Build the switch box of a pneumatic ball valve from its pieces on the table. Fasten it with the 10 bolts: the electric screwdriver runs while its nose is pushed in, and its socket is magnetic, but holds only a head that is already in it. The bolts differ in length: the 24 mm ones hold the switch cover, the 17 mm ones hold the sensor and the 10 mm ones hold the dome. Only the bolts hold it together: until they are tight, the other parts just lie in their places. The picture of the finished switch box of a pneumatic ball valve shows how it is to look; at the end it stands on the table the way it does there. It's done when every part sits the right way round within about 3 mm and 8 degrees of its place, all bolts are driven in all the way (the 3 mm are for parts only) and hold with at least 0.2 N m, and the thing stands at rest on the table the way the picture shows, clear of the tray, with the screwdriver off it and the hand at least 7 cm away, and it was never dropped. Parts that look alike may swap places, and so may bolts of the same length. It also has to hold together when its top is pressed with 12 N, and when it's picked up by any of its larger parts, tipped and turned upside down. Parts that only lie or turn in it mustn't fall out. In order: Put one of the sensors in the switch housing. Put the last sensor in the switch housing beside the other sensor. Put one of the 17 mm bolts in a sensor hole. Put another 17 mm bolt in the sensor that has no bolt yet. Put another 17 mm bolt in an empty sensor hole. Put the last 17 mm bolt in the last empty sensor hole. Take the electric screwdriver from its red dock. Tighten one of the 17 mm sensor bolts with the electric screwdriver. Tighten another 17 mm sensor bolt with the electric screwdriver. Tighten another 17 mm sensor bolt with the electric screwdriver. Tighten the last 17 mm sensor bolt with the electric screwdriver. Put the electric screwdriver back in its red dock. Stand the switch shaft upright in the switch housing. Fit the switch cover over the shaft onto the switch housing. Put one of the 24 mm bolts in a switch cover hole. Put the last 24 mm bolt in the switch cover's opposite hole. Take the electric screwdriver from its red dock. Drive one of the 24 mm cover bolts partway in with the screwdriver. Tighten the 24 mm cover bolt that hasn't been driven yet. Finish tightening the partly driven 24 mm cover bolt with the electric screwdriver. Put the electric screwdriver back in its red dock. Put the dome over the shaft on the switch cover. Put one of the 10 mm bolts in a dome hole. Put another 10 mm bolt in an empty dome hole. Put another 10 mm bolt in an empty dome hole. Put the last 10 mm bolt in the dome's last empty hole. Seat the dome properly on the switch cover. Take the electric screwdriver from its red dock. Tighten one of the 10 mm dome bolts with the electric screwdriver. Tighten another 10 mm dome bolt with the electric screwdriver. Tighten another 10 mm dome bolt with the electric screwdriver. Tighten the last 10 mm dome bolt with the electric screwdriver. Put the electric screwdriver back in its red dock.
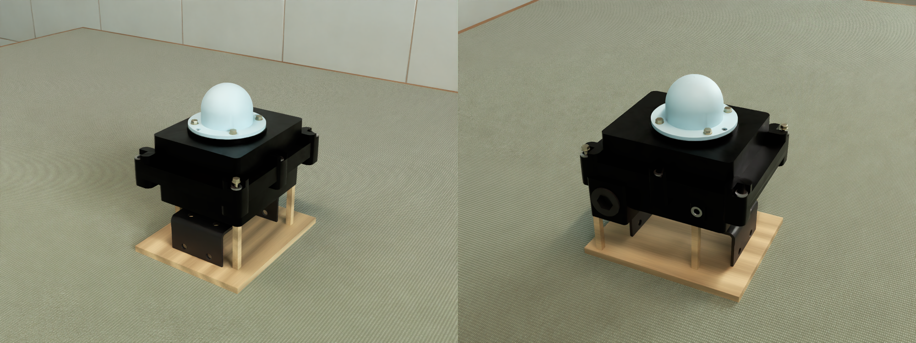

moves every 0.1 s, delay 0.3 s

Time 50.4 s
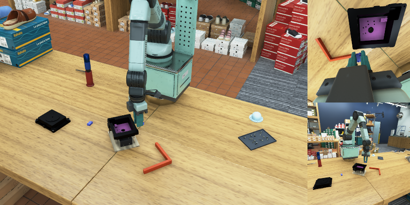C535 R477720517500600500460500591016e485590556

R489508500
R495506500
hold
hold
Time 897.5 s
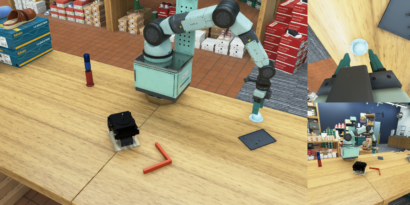C535 R630736565500600500442500419058e578616578

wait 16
R500503499
R501507498
R501511498
R502513498
R501514499
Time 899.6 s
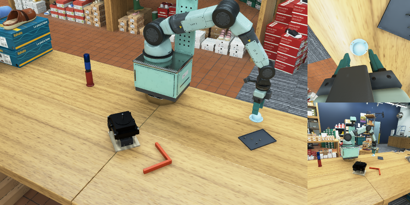C535 R630736565500600500442500419058e578616578

R500513500
R500512500
R500511500
R501508500
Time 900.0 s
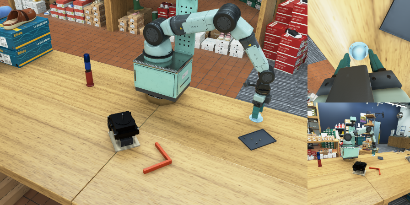C535 R631743564500600500442500419058e580621577

R500505500
hold
R500500500
R500500500500500500460
